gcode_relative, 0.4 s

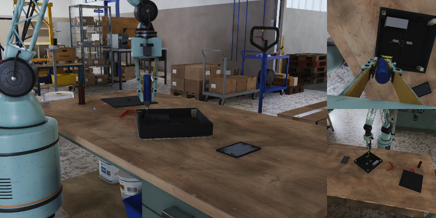R 242 -450 176, 2 -1 -100, 28 -96 1, 31. Base. Camera -1076 -732 419, 96 15 -22, 16 -99 0

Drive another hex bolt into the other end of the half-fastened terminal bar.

G91 G1 X-0.2 Y0.0 Z-0.3 A0.0 B0.0 C0.0 S0.1
